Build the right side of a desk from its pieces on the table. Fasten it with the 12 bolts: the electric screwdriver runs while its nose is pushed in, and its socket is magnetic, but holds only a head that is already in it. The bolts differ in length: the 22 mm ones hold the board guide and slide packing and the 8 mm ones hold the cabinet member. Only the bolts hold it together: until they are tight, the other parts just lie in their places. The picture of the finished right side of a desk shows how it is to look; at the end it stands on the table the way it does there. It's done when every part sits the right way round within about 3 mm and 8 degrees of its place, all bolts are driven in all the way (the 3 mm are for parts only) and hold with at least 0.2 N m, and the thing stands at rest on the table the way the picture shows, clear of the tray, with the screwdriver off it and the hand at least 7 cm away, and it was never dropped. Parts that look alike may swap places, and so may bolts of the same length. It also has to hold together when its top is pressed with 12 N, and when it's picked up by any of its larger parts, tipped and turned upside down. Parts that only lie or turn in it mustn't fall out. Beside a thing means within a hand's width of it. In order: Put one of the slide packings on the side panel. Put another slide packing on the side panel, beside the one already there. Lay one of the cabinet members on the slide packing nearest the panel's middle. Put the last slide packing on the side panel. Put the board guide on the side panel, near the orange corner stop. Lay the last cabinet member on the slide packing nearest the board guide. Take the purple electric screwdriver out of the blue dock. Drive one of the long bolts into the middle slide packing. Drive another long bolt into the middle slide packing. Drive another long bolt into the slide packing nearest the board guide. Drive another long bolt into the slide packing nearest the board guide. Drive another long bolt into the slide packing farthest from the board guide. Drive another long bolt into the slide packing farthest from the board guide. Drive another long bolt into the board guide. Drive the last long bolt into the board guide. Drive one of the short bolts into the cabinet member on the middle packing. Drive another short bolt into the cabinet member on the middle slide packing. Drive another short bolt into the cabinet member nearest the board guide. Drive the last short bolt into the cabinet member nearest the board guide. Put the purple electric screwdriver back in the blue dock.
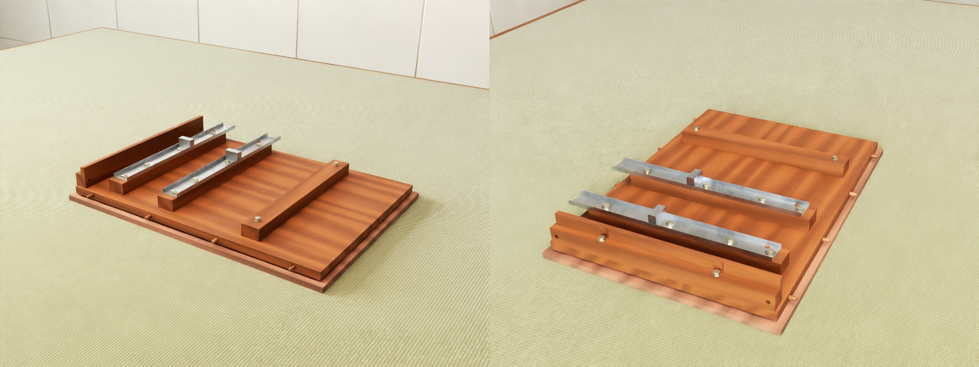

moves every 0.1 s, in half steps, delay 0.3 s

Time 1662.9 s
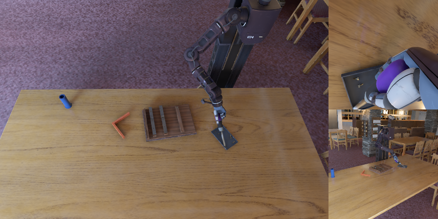C559 R588788398503538408549580535021t514522604i520554605m505558604r491536547l482535542e544725481

R506466484520494520500t498514496e505470460
R520472490516504520500
R528490498504512516500
R526506506492512514500t500514496m500490497
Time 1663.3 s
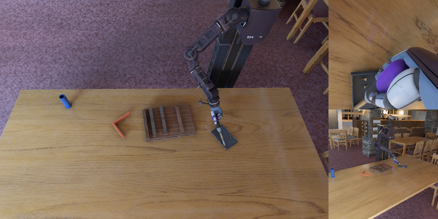C559 R585785397510543410533584544021t513522604i520554605m505558604r491536547l482535542e543720477

R514524510480506510500
R502532508472496510500
R488526504478486510500
R478510496488478512500
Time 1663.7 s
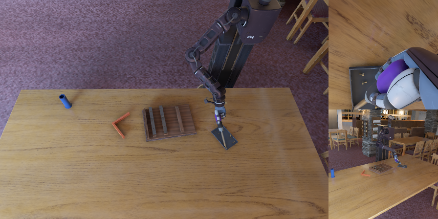C559 R588785397500541409527588539021t513522604i520554605m506558604r491536547l482535542e546723476

R476490486502476516500
R488474484514482520500
R506468486518494522500
R522472492516504520500
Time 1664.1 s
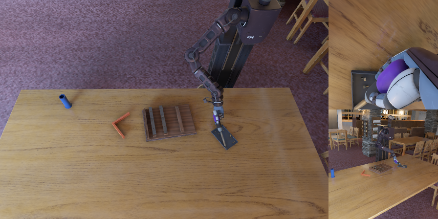C559 R585788398507532405518593532021t513522604i520554605m506558604r491536547l482535542e544722478

R526490500504510516500
R526508506492512514500
R518524510480508512500
R504532508474498510500
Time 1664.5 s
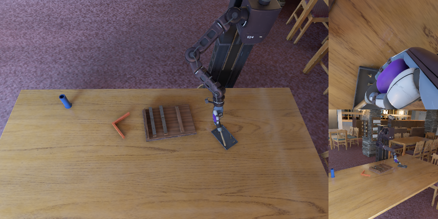C559 R586783396506542409505591542021t513522604i520554605m506558604r491536547l482535542e546720472

R486526502478484510500
R474512494488476512500
R478490488502478516500
R490474484514484520500
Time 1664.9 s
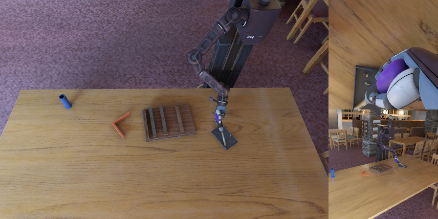C559 R588787398501530405499595530021t513522604i520554605m506558604r491536547l482535542e548725476

R508468486518494522500
R520474490516504522500
R526490498506510518500
R528508506492514514500
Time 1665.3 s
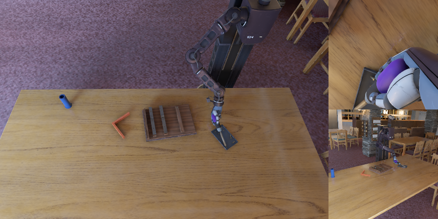C559 R584785396510533406485594531021t513522604i520554605m506558604r491536547l482535542e546720473

R514524510480506510500
R502532508474496510500
R486526502478486510500
R478514496488478512500
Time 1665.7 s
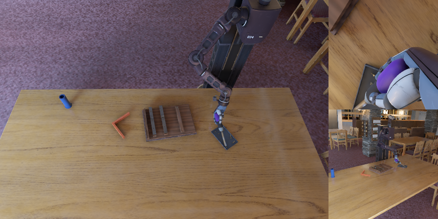C559 R588784397500534406477592533021t513522604i520554605m506558604r491536547l482535542e551724470

R478494488502478516500
R486474482514482520500
R506468486518494522500
R522470490518504522500
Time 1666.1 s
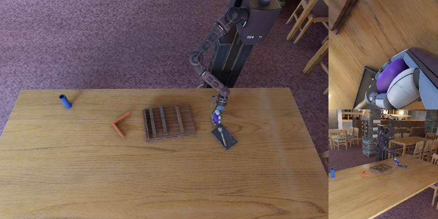C559 R585788397508523403468593519021t513522604i520554605m506558604r491536547l482535542e549724473

R522482496512506514500
hold
hold
hold
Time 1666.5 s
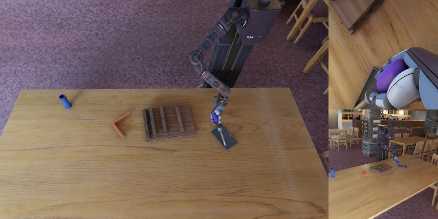C559 R587782396507535406455585528021t513522604i520554605m506558604r491536547l482535542e551721468

hold
hold
hold
R502500498
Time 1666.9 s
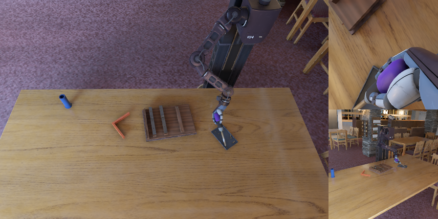C559 R587782396506535407455584528021t513522604i520554605m506558604r491536547l482535542e551721468

R502496502
R502494506
R500490512500500502500
R498486516t501514496
R494482518
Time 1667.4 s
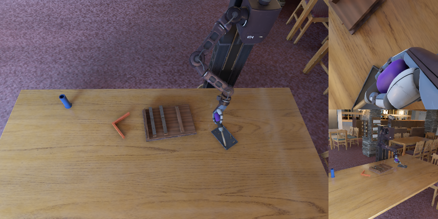C559 R587781396506535407454584529021t512522604i520554605m506558605r491536547l482535542e550721468

R490482514
R488484512500502502500
R486488508
R484492506t502514496
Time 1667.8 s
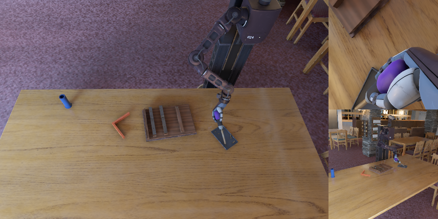C559 R585779399506535407454584529021t512522604i520554605m506558605r491536547l482535542e548719470

R486494504
R492496504
hold
hold
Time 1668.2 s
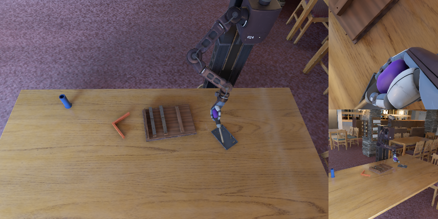C559 R582777400505535407453584529021t513522604i520554605m506558605r491536547l482535542e546718471

hold
R502498502
hold
Rt502514496
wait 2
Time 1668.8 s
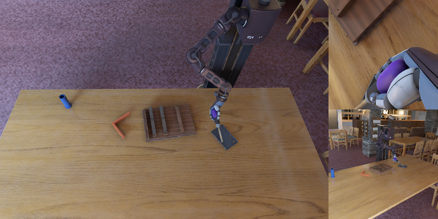C559 R582777400505535407453584529021t513522604i520554605m506558605r491536547l482535542e545717471

hold
Ri499494498
Rt502514496
hold
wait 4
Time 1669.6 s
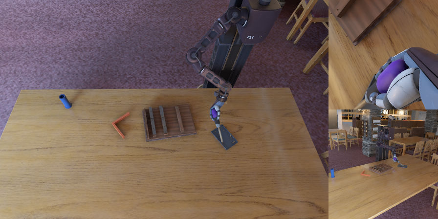C559 R582777400505535407453584529021t513522604i520554605m506558605r491536547l482535542e545718471

hold
hold
Rt503514496
hold
hold
Rt501514496
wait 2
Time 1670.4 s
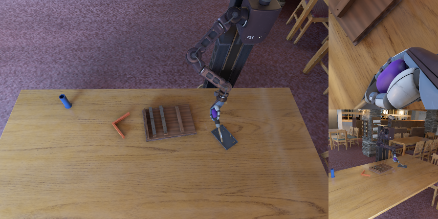C559 R582777400505535407453584529021t514522604i520554605m506558605r491536547l482535542e545717471

hold
hold
hold
hold
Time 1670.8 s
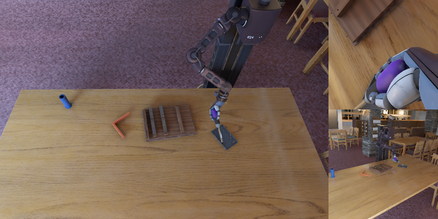C559 R582777400505535407453584529021t514522604i520554605m506558605r491536547l482535542e545717471

hold
hold
hold
hold
Rm499490496
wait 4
Rm500490497
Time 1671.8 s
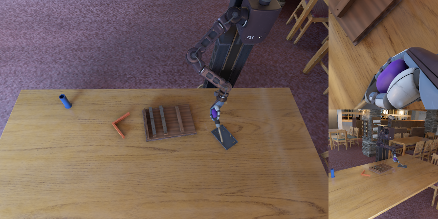C559 R582777400505535407453584529021t514522604i520554605m505558604r491536547l482535542e545717471

hold
hold
hold
Rt501514496i499495499
hold
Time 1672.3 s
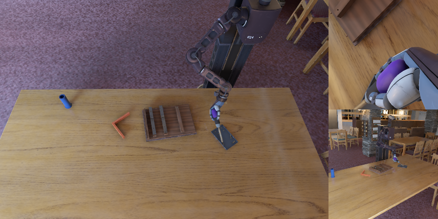C559 R582777400505535407453584529021t514522604i520554605m505558605r491536547l482535542e545717471

hold
Rt500514496i499494498
hold
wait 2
Rt502514496
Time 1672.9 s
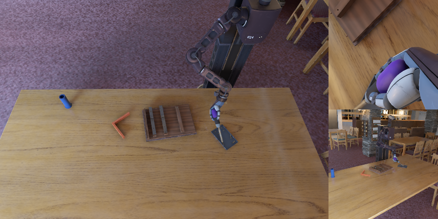C559 R582777400505535407453584529021t513522604i520554605m505558605r491536547l482535542e545717471

hold
hold
hold
hold
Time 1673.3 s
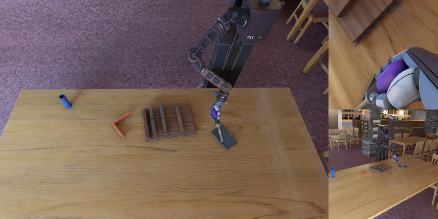C559 R582777400505535407453584529021t513522604i520554605m505558605r491536547l482535542e545718471

hold
hold
hold
hold
hold
Rt501514496
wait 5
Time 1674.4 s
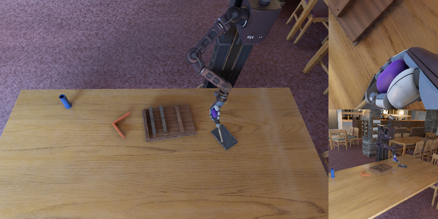C559 R582777400505535407453584529021t513522604i520554605m505558605r491536547l482535542e545718471

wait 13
Rm499489496
hold
hold
hold
hold
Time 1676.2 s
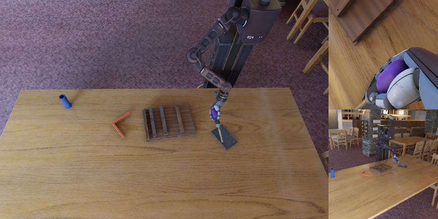C559 R582777400505535407453584529021t513522604i519554605m505558605r491536547l482535542e545718471

hold
hold
hold
hold
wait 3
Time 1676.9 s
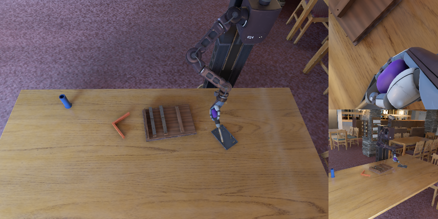C559 R582777400505535407453584529021t513522604i519554605m504558605r491536547l482535542e545718471

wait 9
Rt500514496
hold
hold
Rt501514496
hold
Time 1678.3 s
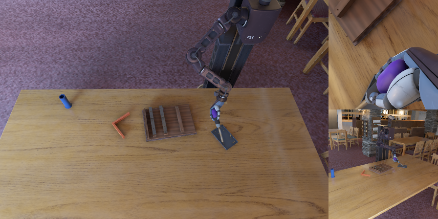C559 R582777400505535407453584529021t513522604i519554605m504558605r491536547l482535542e545718471

hold
hold
hold
hold
hold
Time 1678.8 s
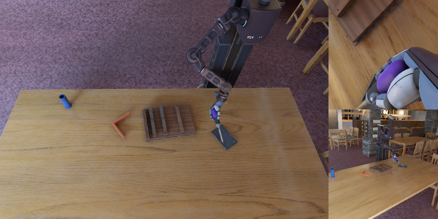C559 R582777400505535407453584529021t512522604i519554605m504558605r491536547l482535542e545718471

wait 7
R500496500502500498500
R500496502502502494500
R500490500506506488500
R502490502508510482500
R504486498512514476500
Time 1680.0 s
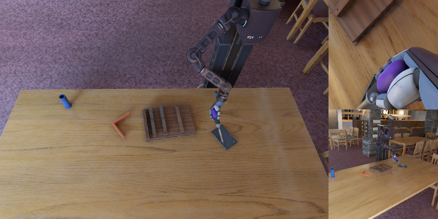C559 R582777400506536407455584530021t512522604i519554605m504558605r491536547l482535542e545717471

R504486498514516472500
R502484498516518470500
R500484498516518468500
R502484498516520468500
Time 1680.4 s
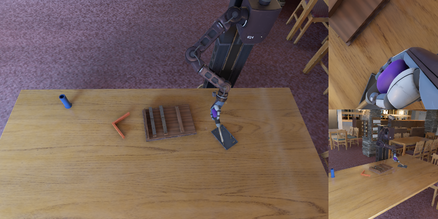C559 R582776400503542409471587540021t512522604i519554605m504558605r491536547l482535542e544715471

R502484498516520468500
R502484498514520468500
R502482498514520470500
R504484500514522470500
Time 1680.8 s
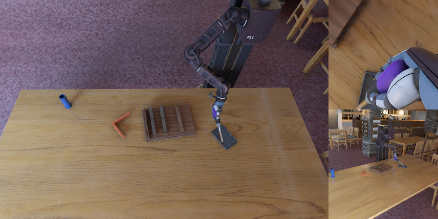C559 R582773399502551414496586551021t512522604i519554605m504558605r491536547l482535542e542712471

R504482498516522470500
R504484498516522472500
R502484498514520472500
R502486500514522470500
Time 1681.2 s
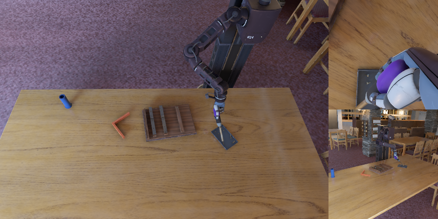C559 R582771399501559420521578558021t513522604i519554605m504558605r491536547l482535542e541711471

R502486500514524470500
R502484496516524470500
R504484496516524472500
R504484498514524472500
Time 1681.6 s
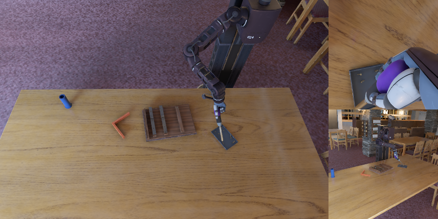C559 R582769398502567426545566560021t513522604i519554605m504558605r491536547l482535542e541710472

R504486500512524474500
R502488500512524474500
R502486498514524474500e498496500
R502484496516524472500
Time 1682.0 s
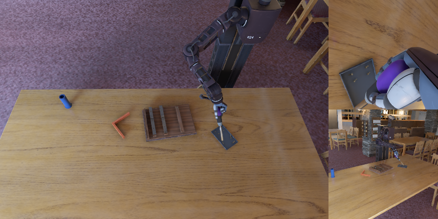C559 R583766398504573432566549557021t513522604i519554605m504558605r491536547l482535542e541710472

R502484496514526472500
R504486498514528472500t499514496
R504484498514528474500
R504482496514526476500
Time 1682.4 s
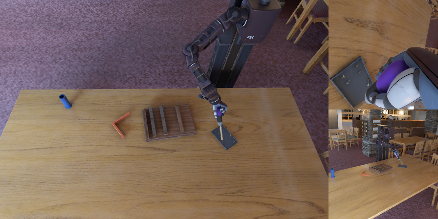C559 R583764397508579439582530549021t513522604i519554605m504558605r491536547l482535542e541710472

R506486500512526476500
R504488498512526476500
R504488500512528476500
R502484496514528474500
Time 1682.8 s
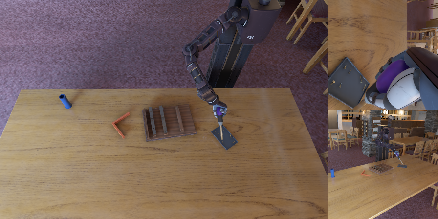C559 R584762396511583445593511534021t513522604i519554605m504558605r491536547l482535542e540711473

R506484498514530476500
R504484496514530476500
R504484496514530476500
R502486496512530476500
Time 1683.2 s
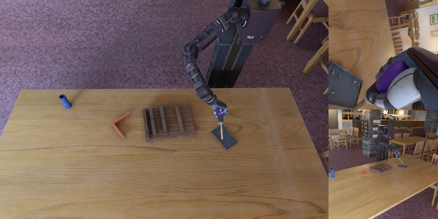C559 R584759395515585450598492516021t513522604i519554605m504558604r491536547l482535542e540712475

R502486496512528478500t498514496
R504486498512528480500
R506484496512530480500m501490496e490494512
R506486498512532478500
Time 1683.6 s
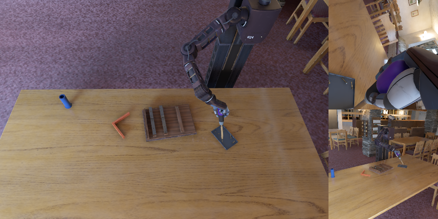C559 R585757394519587454597476494021t513522604i519554605m504558604r491536547l482535542e539713477

R506486498512532478500
R506484496514532480500i500496499
R506478490516530482500t500515496
R508474486518528486500
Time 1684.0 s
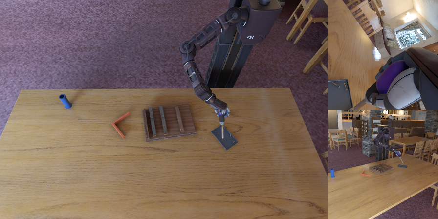C559 R585755393523588458589463472021t512522604i519553604m506558604r491536547l482535542e537712480

R506472484520526488500i499496499
R510468482524526492500
R510466478526526494500
R510466478526526494500t501515496
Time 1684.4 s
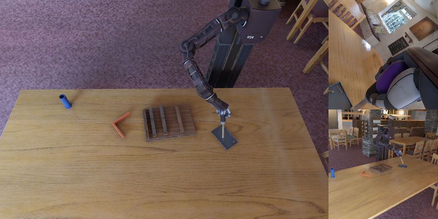C559 R586751391524590464577459451021t512521604i520553605m506558604r491536547l482535542e536709479

R510466474528526494500e507464466
R510466474528528496500
R510466474526528498500
R510470474526528500500
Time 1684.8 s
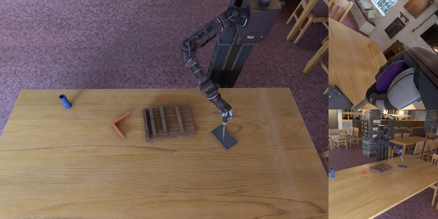C559 R588745386524594477565467432021t512521604i520553605m506557604r491536547l482535542e537703473

R510474476524528500500
R510476474524528502500
R508476474524528502500
R500476476522528502500
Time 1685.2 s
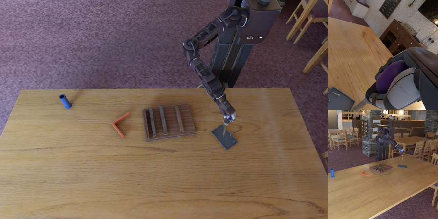C559 R589740381522597490550480416021t512521604i520553605m506557604r491536547l482535542e541698466

R492480480520528504500t501516496
R470484490516524504500
R448488503510522502500
R426494515504520502500t502515496
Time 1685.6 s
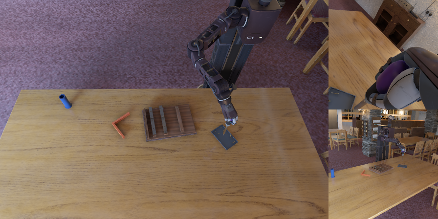C559 R589737376520598501533494406021t512521604i520553605m506558604r491536547l482535542e545694460

R416496519502518502500
R410498523500516502500e467490539
R404498523500516500500
R400500527500518500500
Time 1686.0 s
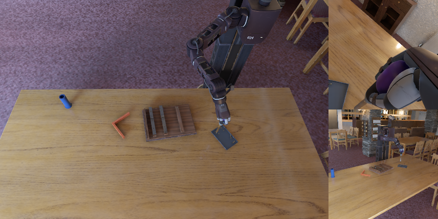C559 R576736377519598503520500402021t513522604i520553605m506557604r491536547l482535542e542693463

R398500528500518500500
R400500527500518500500
R398500526500518500500
R408506525500516502500
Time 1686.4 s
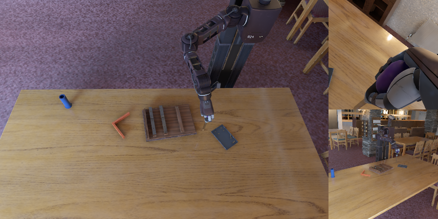C559 R556736382519598501509500400021t513522604i520554605m506557604r491536547l482535542e535691471

R420510523500514502500
R438520519500512502500m499491497
R452528513500510500500
R472532508
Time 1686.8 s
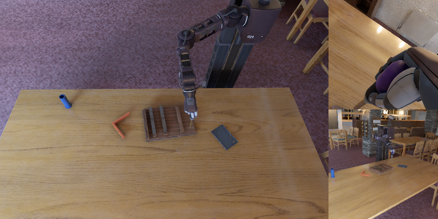C559 R538738386519598499498500400021t513522604i520553605m506557604r491536547l482535542e532691477

R488528504
R498516502
R502506502t500515495
hold
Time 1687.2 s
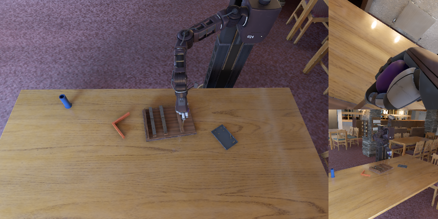C559 R531744388519598499493500400021t514522604i520554605m505558605r491536547l482535542e532693478

hold
Rt500515496
hold
hold
